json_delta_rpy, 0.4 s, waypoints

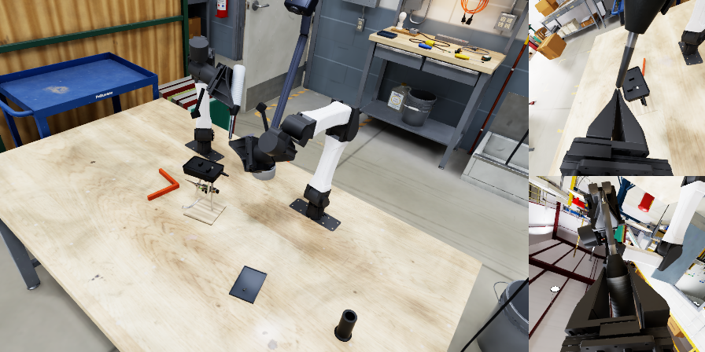R 274 57 425, -5 99 -16, -81 -13 -57, 36. L 326 106 342, 26 -87 -43, -85 1 -53, 1. Camera 1019 725 921, -65 -46 -60, -63 77 9

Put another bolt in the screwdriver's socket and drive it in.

{"right": {"position": {"x": -0.1, "y": 0.6, "z": -1.2}, "rotation": {"roll": 3.6, "pitch": 2.7, "yaw": -6.0}, "grip": 0.34}, "left": {"position": {"x": 0.3, "y": 0.6, "z": -1.2}, "rotation": {"roll": -0.3, "pitch": 0.2, "yaw": -0.2}, "grip": 0.00}}
